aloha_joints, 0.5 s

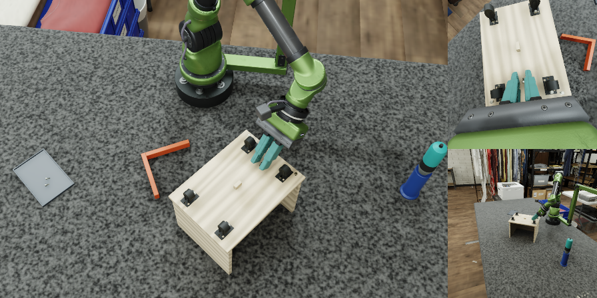R joints -42 12 6 112 -65 73 -90, 349 191 188, 48 -37 -80, -61 -80 0, 15. Camera 894 192 1108, -52 -8 -85, -13 99 -1
[-0.735, 0.214, 0.113, 1.955, -1.138, 1.266, -1.573, 0.16]

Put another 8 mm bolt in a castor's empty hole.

[-0.949, 0.361, 0.093, 2.039, -1.670, 1.598, -1.235, 0.28]
